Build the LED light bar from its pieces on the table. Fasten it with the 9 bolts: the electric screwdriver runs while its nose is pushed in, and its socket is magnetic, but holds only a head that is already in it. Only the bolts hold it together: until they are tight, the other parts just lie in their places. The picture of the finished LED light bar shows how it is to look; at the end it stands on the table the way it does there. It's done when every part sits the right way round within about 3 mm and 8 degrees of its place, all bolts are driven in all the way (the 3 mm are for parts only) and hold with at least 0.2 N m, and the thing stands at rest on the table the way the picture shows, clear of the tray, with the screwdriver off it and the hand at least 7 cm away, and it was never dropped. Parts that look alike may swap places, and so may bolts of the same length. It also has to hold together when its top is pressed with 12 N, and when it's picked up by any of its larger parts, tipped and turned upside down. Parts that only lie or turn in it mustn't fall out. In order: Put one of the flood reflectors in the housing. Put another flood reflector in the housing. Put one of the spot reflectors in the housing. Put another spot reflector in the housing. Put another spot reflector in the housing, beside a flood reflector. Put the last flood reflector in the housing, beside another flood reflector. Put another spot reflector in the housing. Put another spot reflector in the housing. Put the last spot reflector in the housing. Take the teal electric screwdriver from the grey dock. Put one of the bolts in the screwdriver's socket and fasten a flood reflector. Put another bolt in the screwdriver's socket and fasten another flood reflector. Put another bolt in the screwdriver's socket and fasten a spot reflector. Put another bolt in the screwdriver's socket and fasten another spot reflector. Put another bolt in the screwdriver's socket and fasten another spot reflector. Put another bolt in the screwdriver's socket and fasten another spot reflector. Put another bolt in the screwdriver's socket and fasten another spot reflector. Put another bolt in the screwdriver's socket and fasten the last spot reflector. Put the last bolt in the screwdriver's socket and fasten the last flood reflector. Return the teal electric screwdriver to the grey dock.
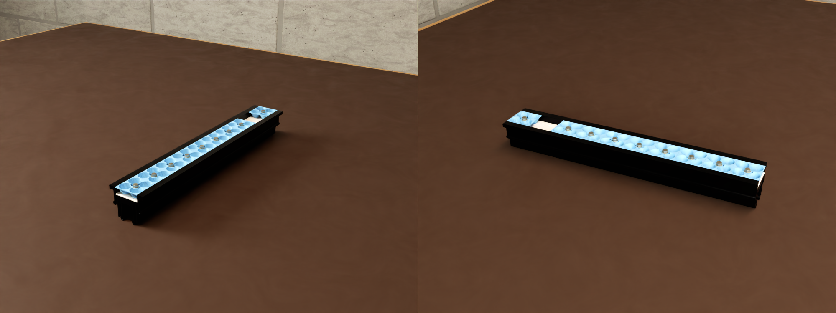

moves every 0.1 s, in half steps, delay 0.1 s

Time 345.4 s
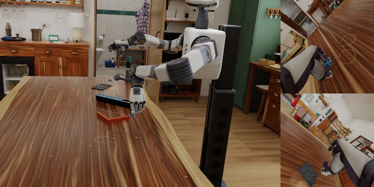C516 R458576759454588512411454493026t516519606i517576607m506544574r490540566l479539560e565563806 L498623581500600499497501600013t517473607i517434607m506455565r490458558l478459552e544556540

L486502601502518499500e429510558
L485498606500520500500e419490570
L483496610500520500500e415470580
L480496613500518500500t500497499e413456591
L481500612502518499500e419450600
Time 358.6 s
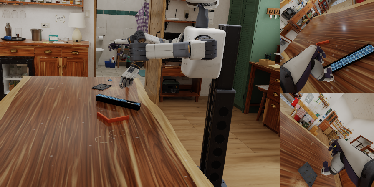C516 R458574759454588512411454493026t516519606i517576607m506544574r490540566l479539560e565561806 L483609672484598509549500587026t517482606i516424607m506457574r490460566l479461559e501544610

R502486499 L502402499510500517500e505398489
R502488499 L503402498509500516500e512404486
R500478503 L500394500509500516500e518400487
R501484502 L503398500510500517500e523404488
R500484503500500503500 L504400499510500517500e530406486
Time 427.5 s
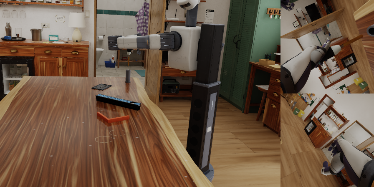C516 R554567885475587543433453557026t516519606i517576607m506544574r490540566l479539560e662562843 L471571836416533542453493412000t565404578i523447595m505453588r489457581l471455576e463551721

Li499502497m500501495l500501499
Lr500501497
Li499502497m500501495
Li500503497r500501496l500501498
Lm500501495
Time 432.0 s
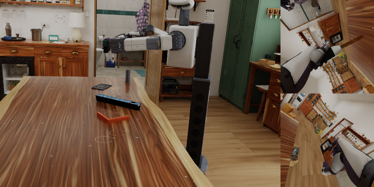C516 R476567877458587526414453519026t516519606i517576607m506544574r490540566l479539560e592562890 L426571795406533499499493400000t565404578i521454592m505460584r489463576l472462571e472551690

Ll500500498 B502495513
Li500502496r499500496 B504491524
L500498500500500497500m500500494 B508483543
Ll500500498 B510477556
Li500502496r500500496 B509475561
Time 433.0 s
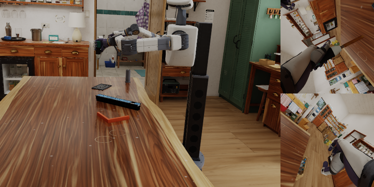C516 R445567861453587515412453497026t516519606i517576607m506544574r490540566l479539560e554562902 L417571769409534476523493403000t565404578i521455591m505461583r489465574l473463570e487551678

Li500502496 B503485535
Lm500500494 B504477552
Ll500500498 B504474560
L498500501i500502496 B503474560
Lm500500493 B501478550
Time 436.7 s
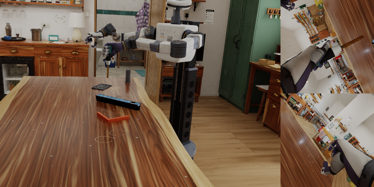C516 R408567789455587480436453440026t516519606i517576607m506544574r490540566l479539560e463562891 L447571701448534422582493443000t564403578i521457590m506463581r489466573l473465568e560551679

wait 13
Rt500503500i500497500
R501508502500502497500t501512500i501488500 L502502503503498500500
R505522504501504494500 L503506505505498504500
R509544506504506488500i501488500 L508512511510496507500
R515564507504508482500i501495500 L513518515515492511500
R517582507507512478500t500504500i500496500 L517528527519488516500
R520592508507514475500i500499500 L519536533524484520500
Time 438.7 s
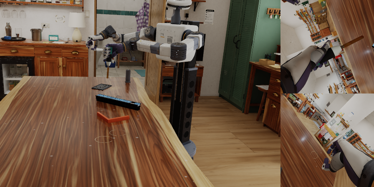C516 R410576790461591483430459442007t517530607i518562608m506544574r490540566l479539560e463564891 L449574703449536422584501445000t564403578i521457590m506463581r489466573l473465568e561556680

R520596508507514475500t500496499i501496499l500500499 L522544538525482521500
R520596508507514475500t500499498i501494498m500500497r500500497l500500497 L524544537526482523500
R523596508509512474500t500501498i501493497l501500497 L526544536527482525500i500502496
R525598507509512474500m500500497r500500497 L530546535529482524500e510570527
R522598507507514475500t501504499m500500497r500500497l501501497 L529542534526482523500
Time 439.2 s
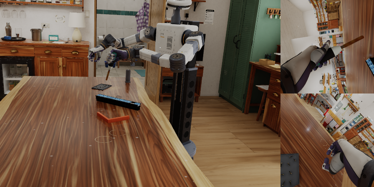C516 R417603793483598494415483450002t517532605i519555606m506544571r490540563l479539557e465575888 L456586713453545424588532464000t564403578i521458590m506463581r489466573l473465568e563578687

R521596505507514475500t500499502i499505503m500500503r500500502l500500501 L524540534525482521500i500502495m500499493
R518588504505512479500t500501502m500499503r500501503l499500503 L520534532524484520500
R516578501504508485500t500500502l499500503 L518528529519488516500
R510556500m500500502r500500502l500500502 L514520520513492511500r500499495
R503536500 L508514511509494506500m500499493
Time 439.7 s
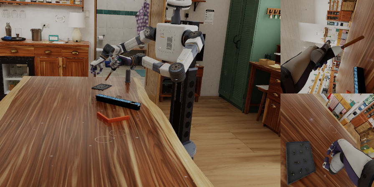C516 R422625794500600499409500458002t517534607i518559608m507543573r490541565l479539559e468583885 L461595720454551427584551483000t564404578i521458589m506463581r489466572l473466568e564590694

R498516501 L503506505505496504500
hold
hold
Lr499499495
hold
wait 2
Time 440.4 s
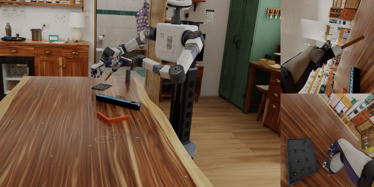C516 R422629794501600500409500458002t518534607i518560608m507543574r490540566l479539559e469585885 L462597722454552428583555487000t564404578i521458589m506464580r489467572l473466568e564593696

hold
L501498502l500500498
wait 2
Ll500500497
Lm500499493
hold
Li500502495
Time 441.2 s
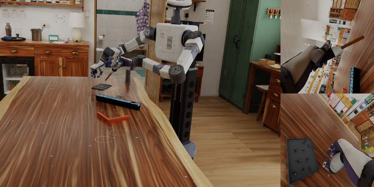C516 R422629794501600500409500458002t518534607i518560608m507543574r490540566l479539559e469585885 L462597722454552428583555487000t564404578i521459589m506464580r489467572l473467567e564593696

hold
Lr500499495
hold
hold
hold
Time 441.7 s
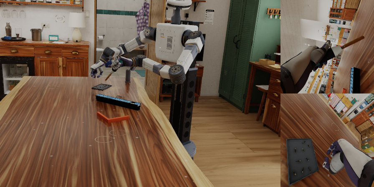C516 R422629794501600500409500458002t518534607i518560608m507543574r490540566l479539559e469585885 L462597722454552428583555487000t564404578i521459588m506465580r489468571l473467567e564593696

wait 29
R500500500500498500500
R502502499500490500500
R502502499500480500500
R505504497500462500500
R508504494500446500500
R510506493497436500500
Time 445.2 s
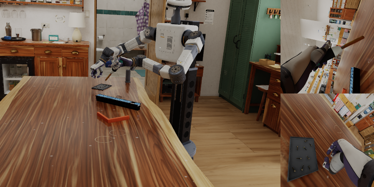C516 R423630793500600500417500445002t518534607i518560608m507543574r490540566l479539559e469582887 L462597722454552428583555487000t564404578i521459588m506465580r489468571l473467567e564593696

R510504493497430500500
R510504493498430501500
R509504491498430501500
R510506490497428500500
R509506489499430498500
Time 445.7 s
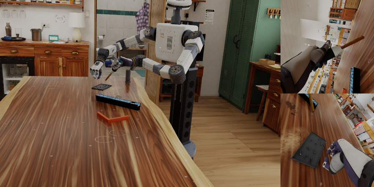C516 R425631791500600499463500407002t518534607i518560608m507543574r490540566l479539559e466574889 L462597722454552428583555487000t564404578i521459588m506465580r489468571l473467567e564593696

R509504489499428498500
R509504489497428500500
R510502490498428501500
R511502492500430500500
R511502492500430500500
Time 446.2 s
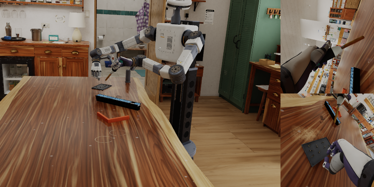C516 R428632788501600498525498403002t518534607i518560608m507543574r490540566l479539559e462579880 L462597722454552428583555487000t564404578i521459588m506465580r489468571l473467567e564593696

R510504490500430500500
R510502490500428500500
R512500489500430500500
R512500489499428498500
R510502490500430500500
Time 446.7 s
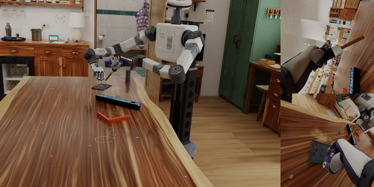C516 R431633785503600498582497442002t518534607i518560608m507543574r490540566l479539559e456583860 L462597722454552428583555487000t564404578i521459588m506465580r489468571l473467567e564593696

R509504489502430499500
R507506490502430499500e481488432
R510510490500428500500e479474439
R511514492500432500500e478466449 L500498500
R510518493500448500500e483470458
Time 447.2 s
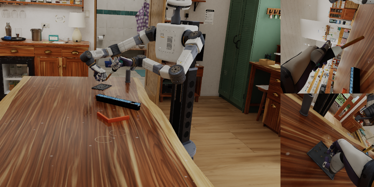C516 R433634783504600499600496496002t518534607i518560608m507543574r490540566l479539559e452581847 L462597722454552428583555487000t564404578i521459588m506465580r489468571l473467567e564593696

R505520497502468499500
R502516499500484500500e496492483
R500512500
R500506500
hold
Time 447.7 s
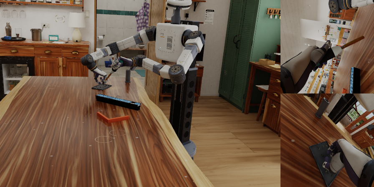C516 R435639782504600500597496524002t518534607i518560608m507543574r490540566l479539559e450577840 L462597722454552428583555487000t564404578i521459588m506465580r489468571l473467567e564593696

hold
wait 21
R498502501500498500500
R500506503500496500500
R501508504500496500500
R499508506501496502500
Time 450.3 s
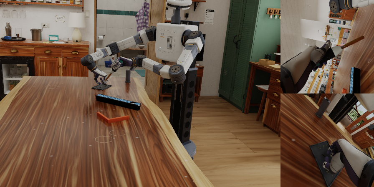C516 R435639782504600500597496525002t518534607i518560608m507543574r490540566l479539559e450577840 L462597722454552428583555487000t564404578i521459588m506465580r489468571l473467567e564593696

R499506506501496502500
R501506504500496500500
R502506503
R501508502
R500510500
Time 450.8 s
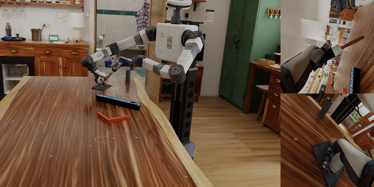C516 R435641784504600500596496528002t518534607i518560608m507543574r490540566l479539559e450578840 L462597722454552428583555487000t564404578i521459588m506465580r489468571l473467567e564593696

R502512499
R502510499
R501510502
R500500500
hold
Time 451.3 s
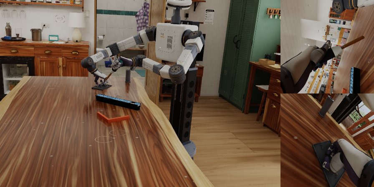C516 R435643783504600500596496528002t518535606i518559608m507543574r490540566l479539559e450579839 L462597722454552428583555487000t564404578i521459588m506465580r489468571l473467567e564593696

hold
hold
R501500502
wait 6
Rt499499500
hold
hold
hold
Rt501500500
R500502500i500500499
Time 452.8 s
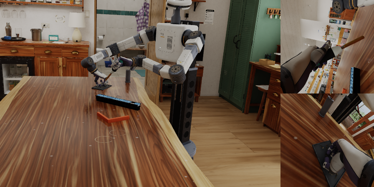C516 R435643783504600500596496528002t518534606i518560607m507543574r490540566l479539559e450579839 L462597722454552428583555487000t564404578i521459588m506465580r489468571l473467567e564593696

R500504500
hold
R501504502
Rt500503499i500497499m500500499r500500499l500500499
Rt500505498i501495498m500500497r500500497l500500497
R500498500t501506498i501495498
R500500500i501496499m500500497r500500497
R500506500t500503499m500500497r500500497l501501498
R500508500i500498500m500500497l501501498
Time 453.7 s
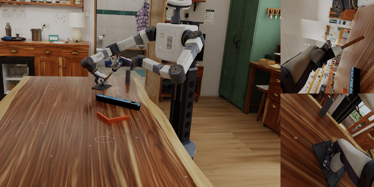C516 R435643783504600500596496528000t518540604i519555605m507543571r490540563l479539557e450579839 L462597722454552428583555487000t564404578i521459588m506465580r489468571l473467567e564593696

R498506501t500502500m500500497r500500497l501501498
R498506501t500503500i500497500m500500497r500500497l500500498
Rm500500497l500500498
R500504500m500500497r500501497l500500498
Rt500503499m500500497
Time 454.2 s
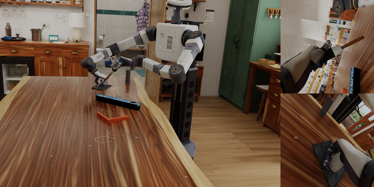C516 R435644784504600500596496528000t518540604i519554606m507543566r490540559l479540553e450579839 L462597722454552428583555487000t564404578i521459588m506465580r489468571l473467567e564593696

Ri500496499m500501498l500501499
Rt500504499r499501499
Rm500501499
Ri501496499m500501499r499501499l499501499
Rr500501499
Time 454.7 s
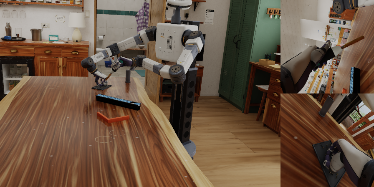C516 R435644784504600500596496528000t518540605i519554606m507544563r490542557l479541552e450579839 L462597722454552428583555487000t564404578i521459588m506465580r489468571l473467567e564593696

Re524546493
Rt500504498r500501499
Ri500495498
Rr500501500
Rt501505498
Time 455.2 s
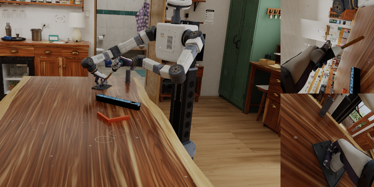C516 R435644783504600500596496528000t518540605i519554606m507545563r490543556l478542551e453584838 L462597722454552428583555487000t564404578i521459588m506465580r489468571l473467567e564592696

Ri501496498
hold
hold
R498504501
R498502501
R499494498502504499500e492488503
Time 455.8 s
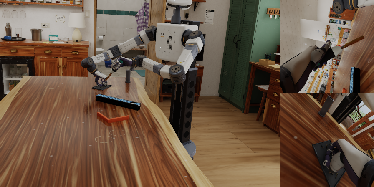C516 R435644783504600500596496528000t518541605i519554607m507545563r490543556l478542551e453584838 L462597722454552428583555487000t564404578i521459588m506465580r489468571l473467567e564592696

R499480496504510499500e486476505
R499462488510522500500t500504498l501500500e482464503
R502444479517542503500i501495498e480454500
R502440472523556501500
R501452467525564497500
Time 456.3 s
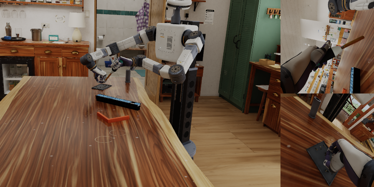C516 R435633780505599511600495500000t518541605i520553607m507545563r490543556l478542551e449576838 L462597722454552428583555487000t564404578i521459588m506465580r489468571l473467567e564592696

R501474467526564491500
R500490468526564489500
R498498470523564488500t501505498e500502486
R497500472523564488500
R496500473521564485500
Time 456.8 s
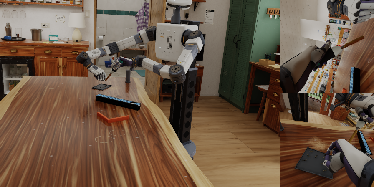C516 R435629772525593526583493444000t518541606i520553607m507545563r490543556l478542551e449576834 L462597722454552428583555487000t564404578i521459588m506465580r489468571l473467567e564593696

R496502473519564482500i500495497
R494504475516564481500 L495502503501500502500
R496504473512562479500 L489506508502498503500
R497506475510562476500 L487508512503496505500
R498506477506564474500 L488508511
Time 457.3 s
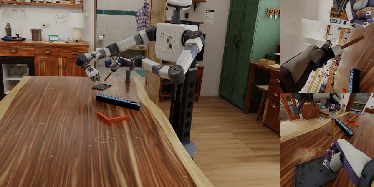C516 R435630765552583518543492410000t518541606i519553607m507545563r490543556l478542551e451579835 L460598723454552428582556488000t564404578i521459588m506465580r489468571l473467567e564593697

R499506478503564473500 L491510509
R500504480502564472500 L491512509
R502504479501564470500 L491510509
R502506479499564471500 L491510509
R503508480500562473500e525520566 L493510505502500499500
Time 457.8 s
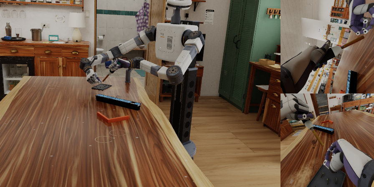C516 R436630758573567484486492401000t518541606i519553607m507545563r490543556l478542551e455587848 L458601725454552428581557489000t564404578i521459588m506465580r489468571l473467567e561595700

R503508480501560474500 L495508506
R506506484499550478500 L496504505
R506504488498536484500 L497504502
R503502493499520491500
R500500497500508497500
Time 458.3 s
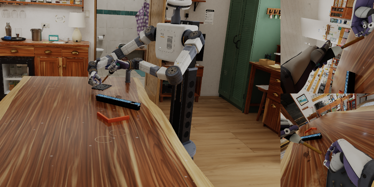C516 R436631753571552453445499416000t518541606i519553607m507545563r490543556l478542551e461591861 L456603726454552428582557489000t564404578i521459588m506465580r489468571l473467567e560596702

hold
R500500500
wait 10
L498500501
L494500502
L491502501
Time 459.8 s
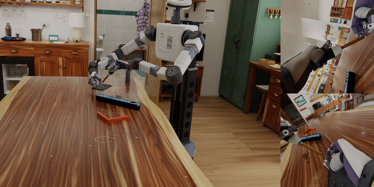C516 R436632753570552452444500417000t518541606i519553607m507545563r490543556l478542551e461591862 L456603726454552428582557489000t564404578i521459588m506465580r489468571l473467567e560596702

L491502501
hold
hold
L500498500
hold
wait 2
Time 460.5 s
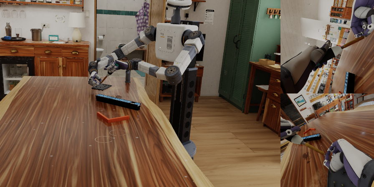C516 R436632753570552452444500417000t518541606i519553607m507545563r490543556l478542551e461591862 L454604726454552428582557489000t564404578i521459588m506465580r489468571l473467567e559596703

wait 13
L500502503
L498504504
L498506504
L498504504
L501504504
Rt500504497 L502500506
